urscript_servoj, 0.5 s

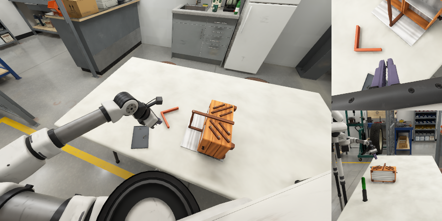R joints -73 93 91 138 83 55 10, 601 -87 174, 16 -51 -84, -95 -31 0, 6. Torso joints 639. Base. Head -16 49. Camera 245 -21 667, 63 -18 -76, -27 -96 0
servoj([-1.2821, 1.6257, 1.5824, 2.4023, 1.4523, 0.9636, 0.1711])
rq_move(241)
set_torso([0.639])
set_base([0.000, 0.000, 0.0000])
set_head([-0.2767, 0.8568])

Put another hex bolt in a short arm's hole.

servoj([-0.9559, 1.8488, 1.5136, 2.4551, 1.6138, 1.0474, -0.6711])
rq_move(248)
set_base([0.000, 0.000, -0.0004])
set_head([-0.2756, 0.8568])
